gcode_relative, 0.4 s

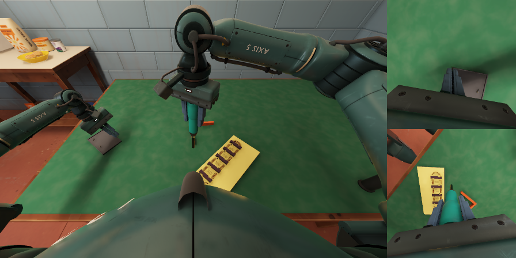R 382 -1 257, 0 0 -100, 50 87 0, 35. L 494 365 54, 0 -37 -93, -77 60 -24, 2. Base. Head 0 48. Camera 108 0 516, 67 0 -74, 0 -100 0

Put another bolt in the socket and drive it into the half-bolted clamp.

T1 G91 G1 X2.2 Y4.7 Z1.7 A0.0 B0.0 C0.0 S0.9
T2 G91 G1 X-31.0 Y-84.7 Z9.1 A-15.6 B7.2 C8.6 S3.1
